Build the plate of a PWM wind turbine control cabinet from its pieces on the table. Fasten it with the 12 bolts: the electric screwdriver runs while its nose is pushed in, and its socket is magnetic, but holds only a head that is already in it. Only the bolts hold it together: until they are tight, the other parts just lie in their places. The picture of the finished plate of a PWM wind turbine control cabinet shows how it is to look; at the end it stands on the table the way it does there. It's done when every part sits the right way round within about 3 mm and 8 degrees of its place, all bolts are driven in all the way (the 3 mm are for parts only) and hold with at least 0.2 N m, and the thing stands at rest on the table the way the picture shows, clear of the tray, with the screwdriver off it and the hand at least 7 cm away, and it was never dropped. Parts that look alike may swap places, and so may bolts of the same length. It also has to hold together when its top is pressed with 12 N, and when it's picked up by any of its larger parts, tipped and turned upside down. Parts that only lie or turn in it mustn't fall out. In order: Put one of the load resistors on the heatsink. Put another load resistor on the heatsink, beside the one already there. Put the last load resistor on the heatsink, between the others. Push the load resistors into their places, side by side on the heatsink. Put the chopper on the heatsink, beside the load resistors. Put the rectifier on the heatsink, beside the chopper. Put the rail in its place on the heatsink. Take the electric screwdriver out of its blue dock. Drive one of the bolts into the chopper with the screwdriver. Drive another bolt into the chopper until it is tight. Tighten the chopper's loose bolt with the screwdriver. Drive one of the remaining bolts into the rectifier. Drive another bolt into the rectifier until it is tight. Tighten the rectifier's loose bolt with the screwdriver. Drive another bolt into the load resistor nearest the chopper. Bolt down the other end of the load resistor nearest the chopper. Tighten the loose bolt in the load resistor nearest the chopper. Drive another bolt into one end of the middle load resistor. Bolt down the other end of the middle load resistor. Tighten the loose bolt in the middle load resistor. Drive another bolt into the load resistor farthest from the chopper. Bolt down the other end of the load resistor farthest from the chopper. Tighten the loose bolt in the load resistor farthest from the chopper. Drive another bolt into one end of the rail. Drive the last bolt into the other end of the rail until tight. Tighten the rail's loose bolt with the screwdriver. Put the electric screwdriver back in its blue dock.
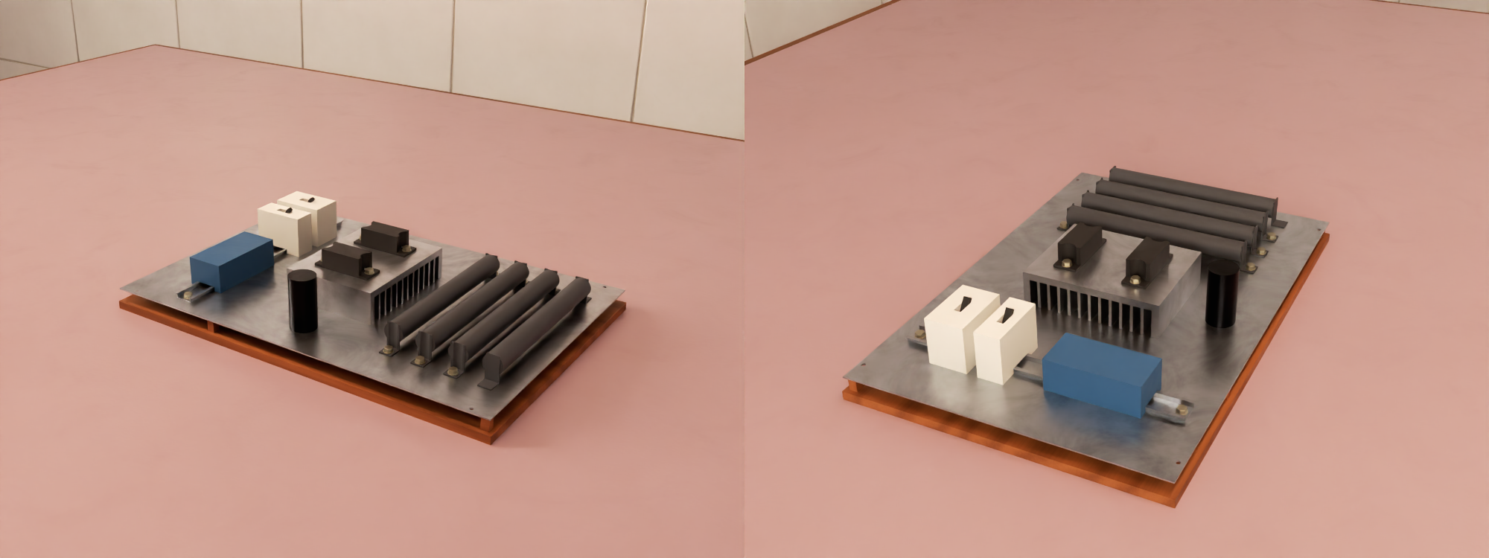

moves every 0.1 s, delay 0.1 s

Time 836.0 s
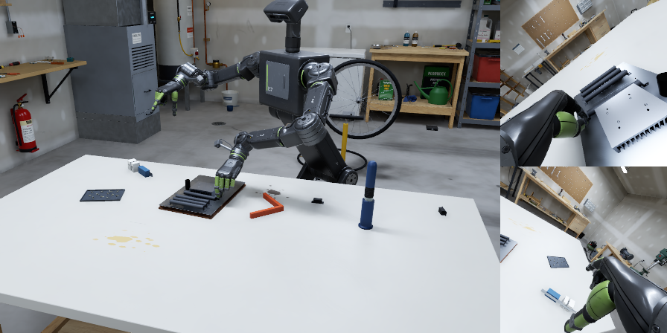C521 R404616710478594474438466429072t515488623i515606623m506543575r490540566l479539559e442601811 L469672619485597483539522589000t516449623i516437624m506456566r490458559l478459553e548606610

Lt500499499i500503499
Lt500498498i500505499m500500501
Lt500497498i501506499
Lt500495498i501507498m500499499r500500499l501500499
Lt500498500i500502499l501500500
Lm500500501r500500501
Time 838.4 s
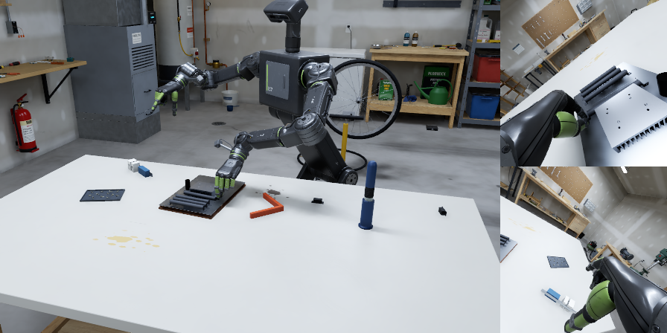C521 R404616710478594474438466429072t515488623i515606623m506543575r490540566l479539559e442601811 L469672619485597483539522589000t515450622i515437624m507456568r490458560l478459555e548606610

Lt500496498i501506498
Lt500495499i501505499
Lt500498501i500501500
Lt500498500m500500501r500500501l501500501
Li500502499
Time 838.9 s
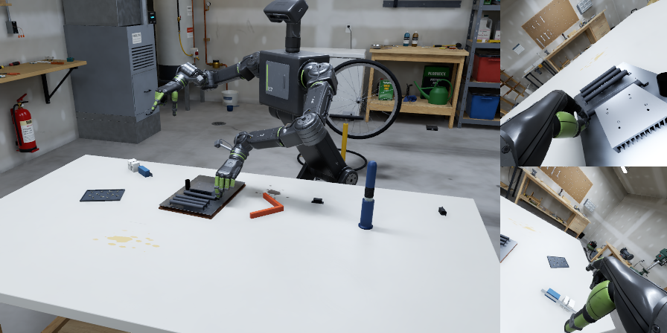C521 R404616710478594474438466429072t515488623i515606623m506543575r490540566l479539559e442601811 L469672619485597483539522589000t516450623i516438624m507456567r490458559l478459554e548606610

Lt500498498i500504499
Lt500497498i500505499r499500499
Lt500496498i501506499m500500499l500500499
Lt500496499i501504499
Lt500498500i500502499
Li500502499m500500501r500500501l500500501
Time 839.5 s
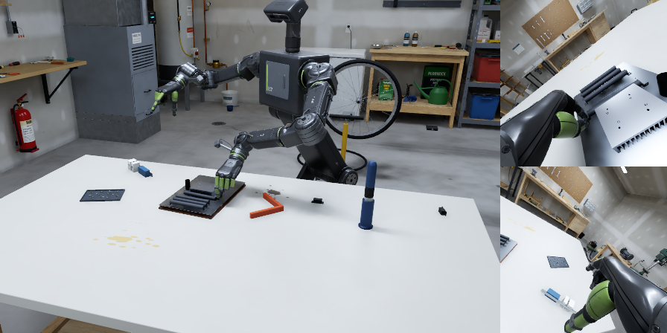C521 R404616710478594474438466429072t515488623i515606623m506543575r490540566l479539559e442601811 L469672619485597483539522589000t515450622i516438624m507456567r490459559l479459554e548606610

hold
Li501503499
Lt501497498i501505499
Lt501496498i501506499m500500499r500500499l500500499
Lt501495497i501507498r500500498
Lt500498500i500502500r500500499
Lm500500501
Lr500500501l501500501
Lt500498499i500504499
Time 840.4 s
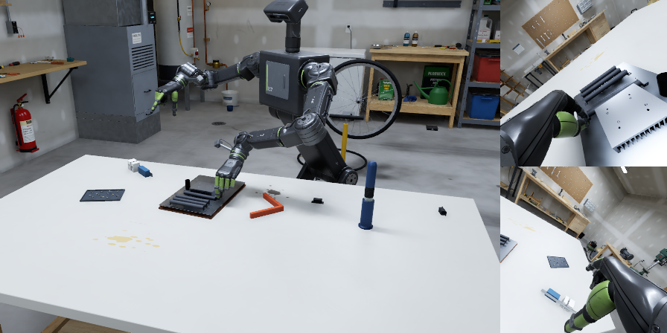C521 R404616710478594474438466429072t515488623i515606623m506543575r490540566l479539559e442601811 L469672619485597483539522589000t516450623i516438625m507456567r490459559l478459554e548606610

Lt500497498i500505498l501500500
Lt500493498i501507498m500500499r500500499l500500499
L501500500t500497499i501503499m499500500
Li500501500r500500501l500500501
L502501500t500497499i500502499m500501501r500500501
hold
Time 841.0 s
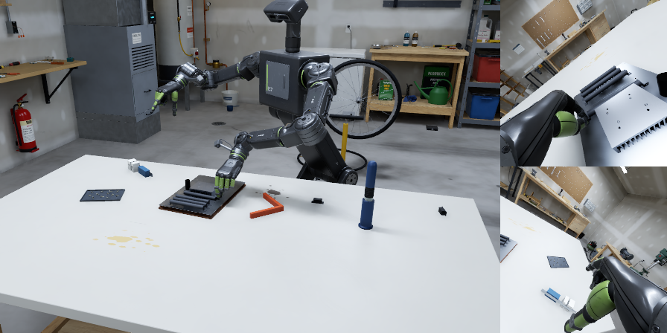C521 R404616710478594474438466429072t515488623i515606623m506543575r490540566l479539559e442601811 L469672619485597483539522589000t516448622i516440624m506456567r490459560l478460555e548606610

L502501500
L501501500i500502500m500500501
L501501500
hold
hold
hold
Li501503499
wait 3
Li500502500
hold
L502502501
Li500503499
L502502501i500504499
L502502502
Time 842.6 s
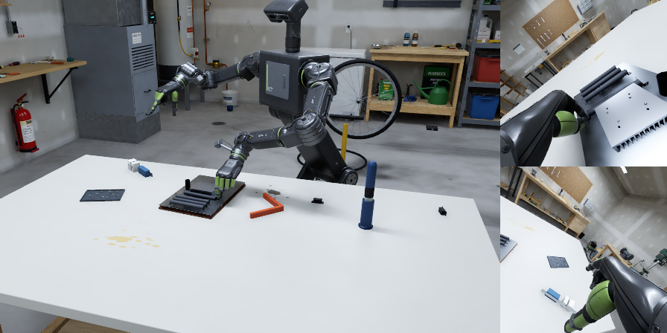C521 R404616710478594474438466429072t515488623i515606623m506543575r490540566l479539559e442601811 L469672620484597482539522589000t516448623i516439624m507456568r490459560l478460555e548606610

hold
L502503502
L502502501
hold
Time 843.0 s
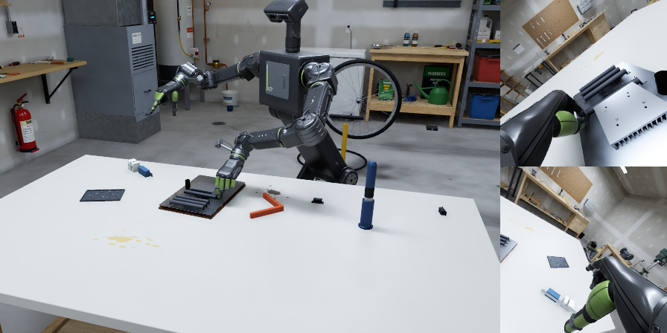C521 R404616710478594474438466429072t515488623i515606623m506543575r490540566l479539559e442601811 L470672620484597483539522589000t516448623i516440624m507456568r490459560l478460555e548606611

L501500500
L501501501
hold
L501501501
hold
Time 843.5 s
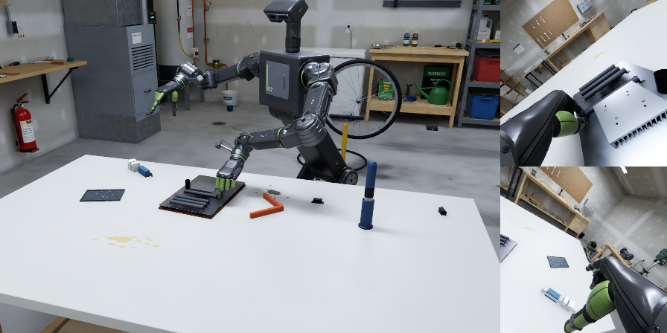C521 R404616710478594474438466429072t515488623i515606623m506543575r490540566l479539559e442601811 L470673620484597482539522589000t516448623i516439625m507456568r490459560l478460555e548606611

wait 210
L501501500
L500502499
L500502498
hold
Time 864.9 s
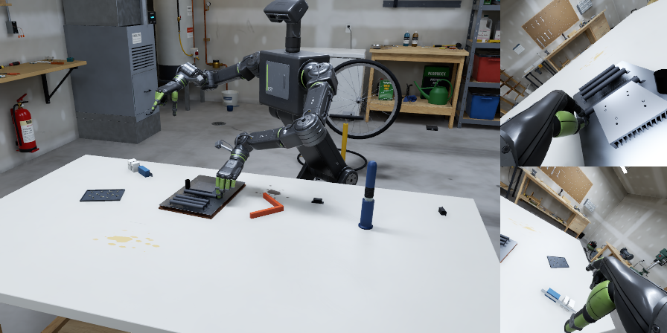C521 R404616710478594474438466429072t515488623i515606623m506543575r490540566l479539559e442601811 L470673620484597483539522589000t515448623i516440625m507456568r490459560l478460555e547607611

L500502498
L500502497
Lt500499499
Lt500500499i500505499
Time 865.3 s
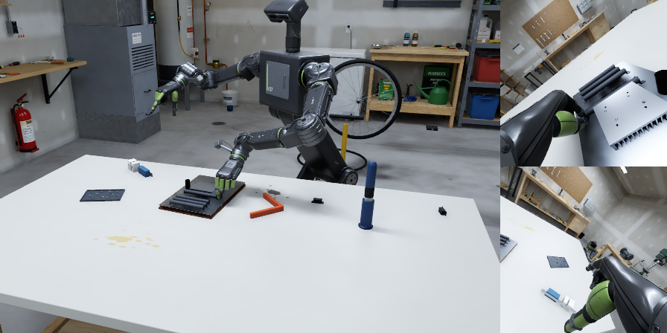C521 R404616710478594474438466429072t515488623i515606623m506543575r490540566l479539559e442601811 L469673620484597483539522589000t515448623i516440624m507456568r490459560l478460555e548606611

Lt501499498i501506498m500500499l500500499
Lt500497498i501506498r500500499
Lt500496498i501507498m500500498
Lt500494498i501508498m500500498r500499498l501500499
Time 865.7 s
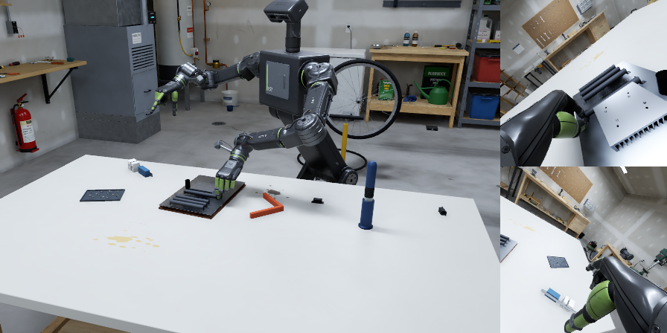C521 R404616710478594474438466429072t515488623i515606623m506543575r490540566l479539559e442601811 L469673620484597483539522589000t516449622i516441624m507456567r490459560l478460554e548606611

Lt501493497i502508497m500500498l501499498
Lt501492497i502509497m500500498r500499498l500499498
Lt501491496i502510496
Li501511496m500499498r500499498l500500499
hold
Ll500500499
Lm500500499
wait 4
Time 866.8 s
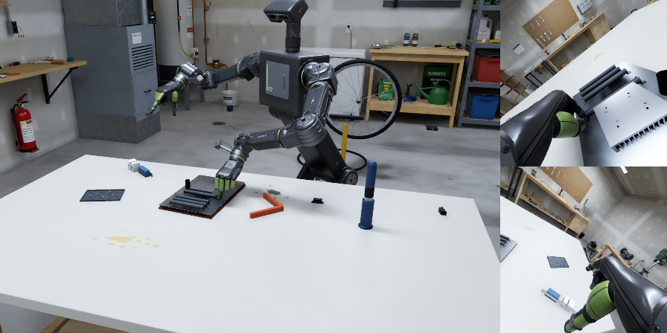C521 R404616710478594474438466429072t515488623i515606623m506543575r490540566l479539559e442601811 L469673619484597482539522589000t516448622i516442624m507455563r490457556l478459551e548606611

hold
hold
hold
hold
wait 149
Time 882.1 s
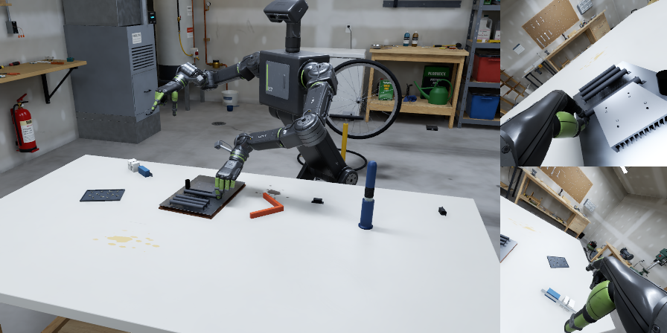C521 R404616710478594474438466429072t515488623i515606623m506543575r490540566l479539559e442601811 L469673619484597482539522589000t516448622i516442624m507455563r490457556l478459551e548606611

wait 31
L501501500
L501501499
L501501498
L500501498
L500501498
hold
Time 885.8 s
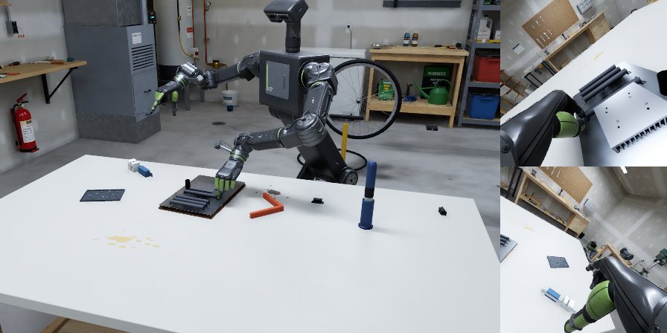C521 R404616710478594474438466429072t515488623i515606623m506543575r490540566l479539559e442601811 L469673619484597483539522589000t516448622i516442624m507455563r490457556l478459551e548606611

L501501498
hold
L501500499r500500499
hold
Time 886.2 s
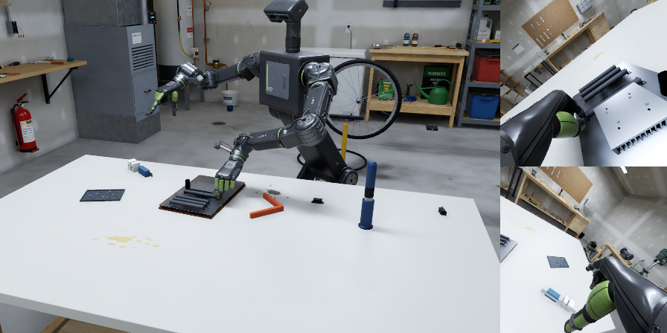C521 R404616710478594474438466429072t515488623i515606623m506543575r490540566l479539559e442601811 L469673619484597483539522589000t516448622i516442624m507455563r490457556l478459551e548606611

L501499500
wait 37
Lt501491496
hold
hold
L501497499
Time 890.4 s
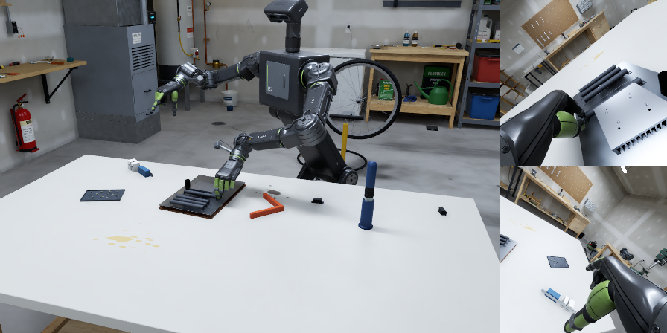C521 R404616710478594474438466429072t515488623i515606623m506543575r490540566l479539559e442601811 L469673619485597483539522589000t516448622i516442624m507455563r490457556l478459551e548606611

L502494499
L502490499
L503486500
L503481500
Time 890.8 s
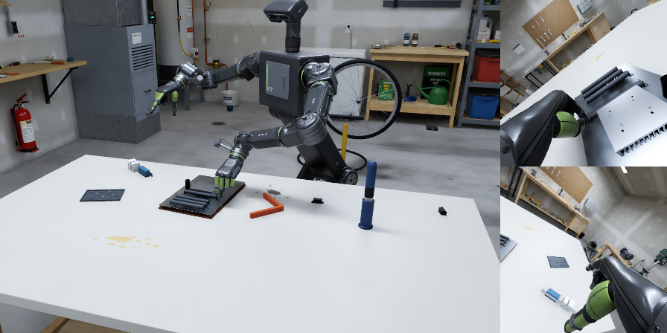C521 R404616710478594474438466429072t515488623i515606623m506543575r490540566l479539559e442601811 L469670618485597483539522589000t516448622i516442624m507455563r490457556l478459551e548605610

L502482500
L502490500
hold
hold
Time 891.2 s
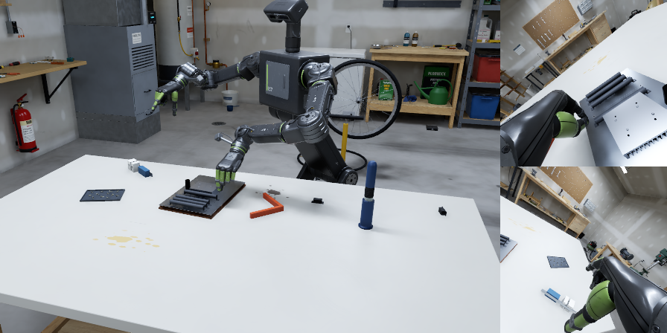C521 R404616710478594474438466429072t515488623i515606623m506543575r490540566l479539559e442601811 L470665618485597483539522589000t516448622i516442624m507455563r490457556l478459551e550603609

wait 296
L501500500
L501504498
L500509497
L500511498
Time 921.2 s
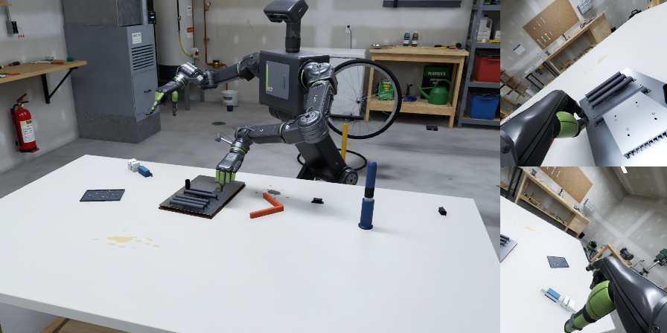C521 R404616710478594474438466429072t515488623i515606623m506543575r490540566l479539559e442601811 L470666618485597483539522589000t516448622i516442624m507455563r490457556l478459551e550603609

L501510499
L501508500e497501501
L500506500
L500504500
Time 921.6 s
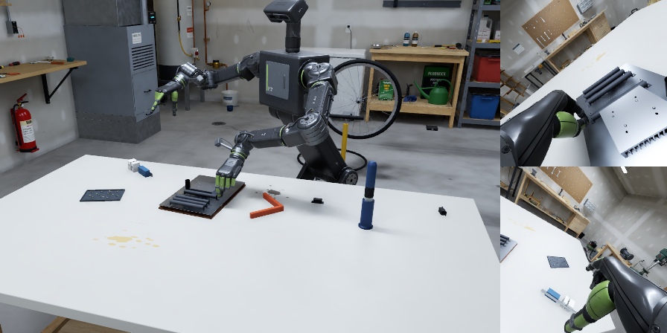C521 R404616710478594474438466429072t515488623i515606623m506543575r490540566l479539559e442601811 L470671617485597483539522589000t516448622i516442624m507455563r490457556l478459551e549605609

L501503501
L500501501
L499500501
L499499501
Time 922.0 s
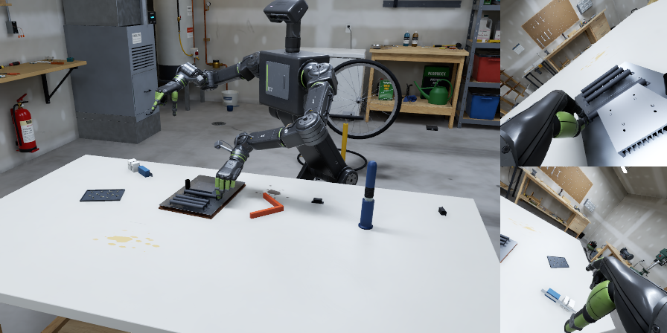C521 R404616710478594474438466429072t515488623i515606623m506543575r490540566l479539559e442601811 L469672617485597483539522589000t516448622i516442624m507455563r490457556l478459551e549606610

L499499501
L498499501
L498499500
L499498500
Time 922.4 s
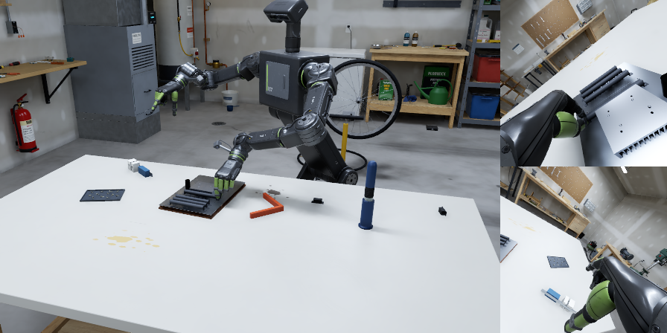C521 R404616710478594474438466429072t515488623i515606623m506543575r490540566l479539559e442601811 L468672618485597483539522589000t516448622i516442624m507455563r490457556l478459551e548606610

hold
L501499501
hold
L503499499
L505498499
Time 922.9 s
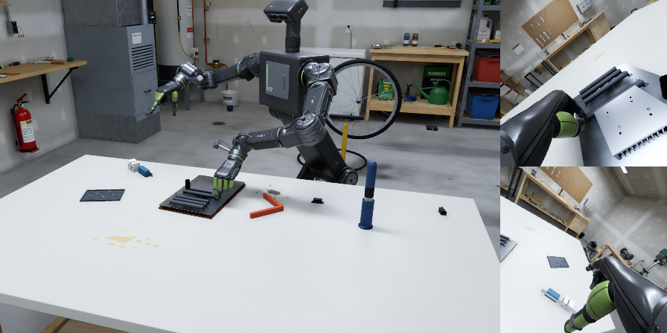C521 R404616710478594474438466429072t515488623i515606623m506543575r490540566l479539559e442601811 L468672618485597483539522589000t515448622i516442624m507455563r490457555l478459551e547606610

L504496499
L502493499
L501487499
L502482500
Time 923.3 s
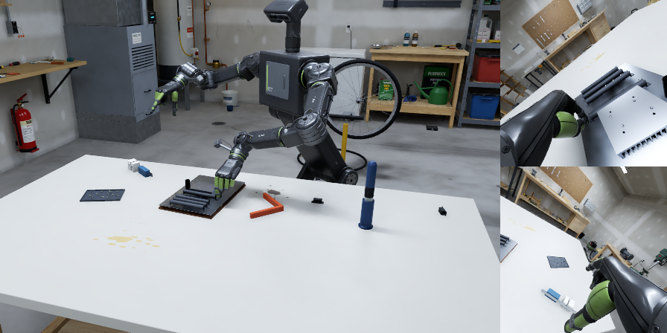C521 R404616710478594474438466429072t515488623i515606623m506543575r490540566l479539559e442601811 L469671618485597483539522589000t515448622i516442624m507455563r490457555l478459551e549605610

L502479501
L502479501
L502487500
Le499495499
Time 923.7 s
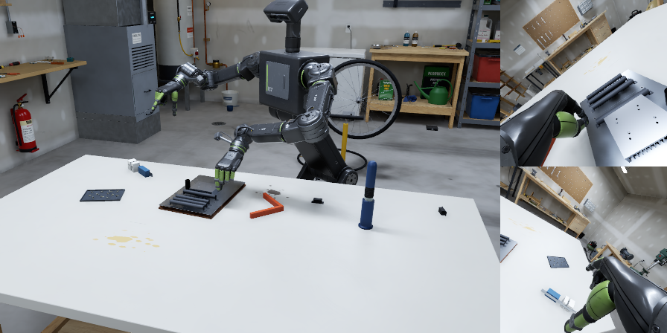C521 R404616710478594474438466429072t515488623i515606623m506543575r490540566l479539559e442601811 L469663618484597483539522589000t515448622i516442624m507455563r490457555l478459551e550602608

L501499500
hold
hold
hold
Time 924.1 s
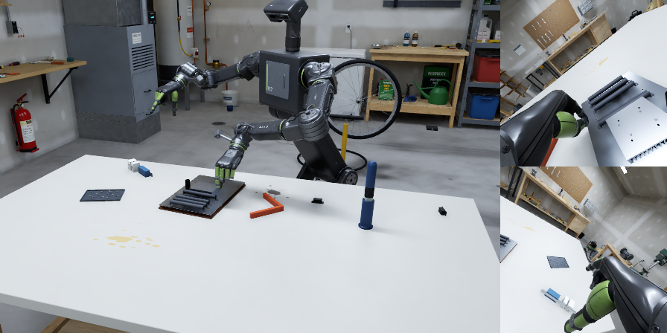C521 R404616710478594474438466429072t515488623i515606623m506543575r490540566l479539559e442601811 L469662618485597483539522589000t515448622i516442624m507455563r490457555l478459551e550601608

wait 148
L500498500500501500500t502492496r500500501
L499496501500504499500t501499499i501508498m500501503r500501503l501501502
L497494501500508499500t500512502i500501500m500502507r500501506l501502505
L495495502500512498500t500518502i500497501m500501507r500502509l501502506
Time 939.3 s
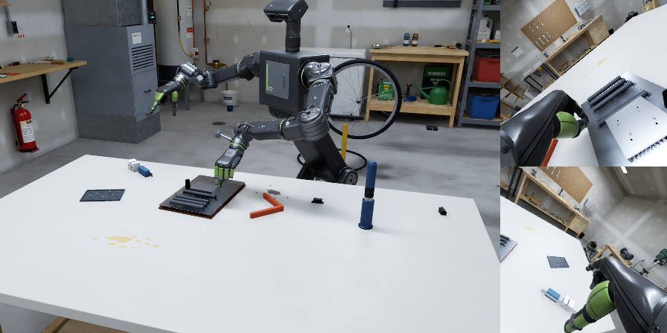C521 R404616710478594474438466429072t515488623i515606623m506543575r490540566l479539559e442601811 L469661618485597483543522588000t515450622i516443624m507456565r490458558l479459552e550600608

L494497503500515498500t500520502i499492501m500500506r500502507l500502505
L494498503500517498500i499492501m499500505l500500504
L494498503500517497500t500510501i499493501
L495499503500517497500t500507500i500494500m500500502
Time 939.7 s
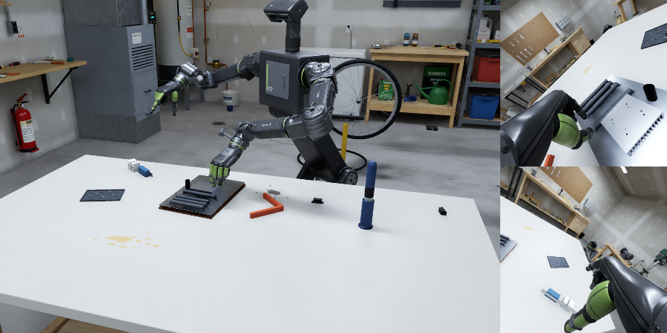C521 R404616710478594474438466429072t515488623i515606623m506543575r490540566l479539559e442601811 L466660619485598487563520575010t515471624i515435625m506457573r490460566l479461559e553598606

L494499503501517498500t500507500i500493500e505490496
L494499503501517498500t500507500i500493500
L494500503500517497500t500506500i500494500
L494500503500517497500t500507500i500494500
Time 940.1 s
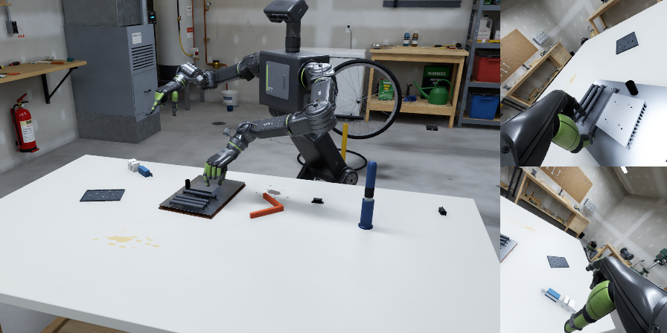C521 R404616710478594474438466429072t515488623i515606623m506543575r490540566l479539559e442601811 L463660621486599491581516557023t515479624i515427625m506456574r490460566l479461560e555594605

L493500503500517497500t500506500i500494500
L493500503501517497500t500507500i500493500
L494500503501517497500t500506500i500494500
L494500503500517497500t500507500i500493500e494487499
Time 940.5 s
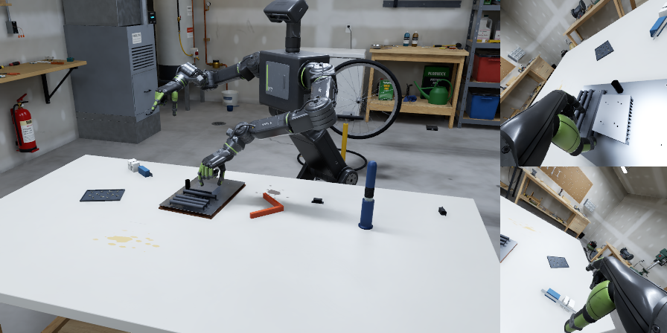C521 R404616710478594474438466429072t515488623i515606623m506543575r490540566l479539559e442601811 L459661622489599495593512534035t515487624i515419625m506456574r490460566l479461560e555590604

L494499504500517498500t500506500i500494500
L494499504501517498500t500508500i500493500
L494500503501517497500t500507500i500494500
L493500503500517497500t500508500i500493500
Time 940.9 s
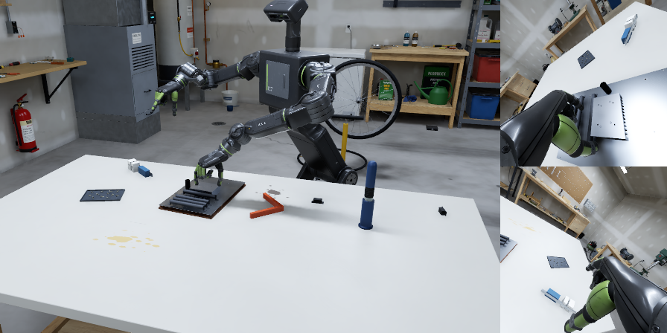C521 R404616710478594474438466429072t515488623i515606623m506543575r490540566l479539559e443601811 L457661624492600498599508509048t515496625i515410625m506456574r490460566l479461560e552585604

L493500504500518497500t500507500i500493500
L493500503500517497500t500507500i500492500
L493499502500516497500t500507499i500493499
L494500503500515498500t500506499i500495499
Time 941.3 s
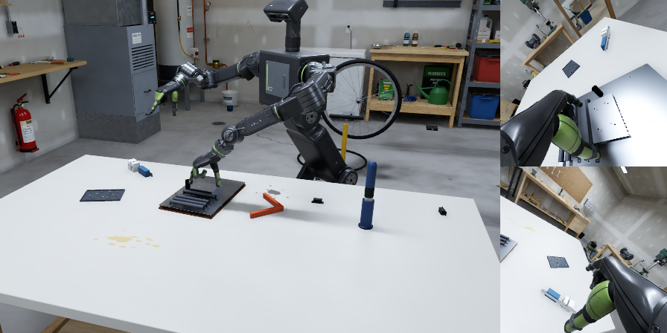C521 R404616710478594474438466429072t515488623i515606623m506543575r490540566l479539559e443601811 L453662625497600499599503484063t515506624i515400625m506456574r490460566l479461560e544577605

L494501504500514498500t500506499i500496499
L496505503500511498500
L498505502500508499500
L500503501
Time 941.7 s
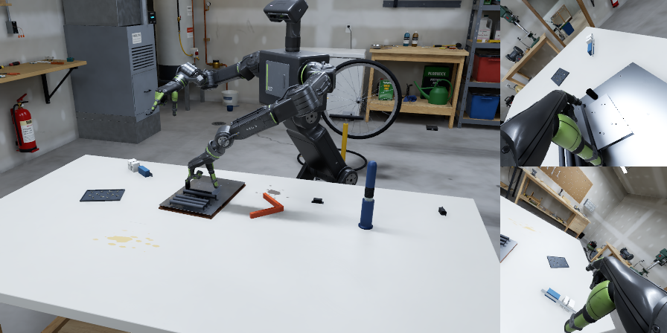C521 R404616710478594474438466429072t515488623i515606623m506543575r490540566l479539559e443601811 L450663626499600499594500466071t515512623i515396624m506456574r490460566l479461560e540580606

hold
hold
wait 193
L501500501
L501503502501500501500
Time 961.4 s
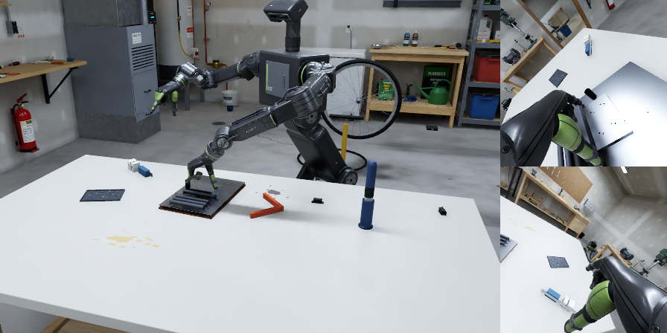C521 R404616710478594474438466429072t515488623i515606623m506543575r490540566l479539559e443601811 L450664626500600499593500464071t515512623i515396624m506456574r490460566l479461560e539582607

L501507502
L502509502501499501500
L501508502
L501506501
